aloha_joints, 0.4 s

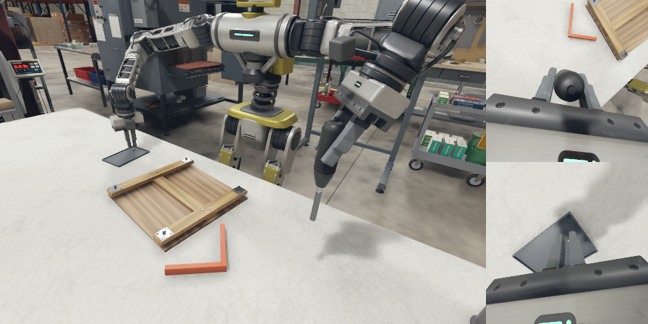R joints 53 73 -88 104 69 -62 144, 345 -373 32, -1 -2 -100, -95 30 1, 9. L joints 101 76 -95 82 111 -80 -50, 475 426 305, 24 -35 -91, -82 -57 1, 36. Torso joints 455. Base. Camera 857 522 481, -73 -49 -48, -58 82 4
[1.761, 1.334, -1.657, 1.434, 1.934, -1.395, -0.870, 0.32, 0.933, 1.274, -1.537, 1.818, 1.211, -1.090, 2.514, 0.08, 0.455, 0.000, 0.000, 0.000]

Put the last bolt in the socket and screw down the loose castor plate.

[1.763, 1.335, -1.656, 1.435, 1.933, -1.397, -0.869, 0.23, 0.921, 1.284, -1.537, 1.814, 1.218, -1.055, 2.498, 0.09, 0.455, 0.000, 0.000, 0.000]
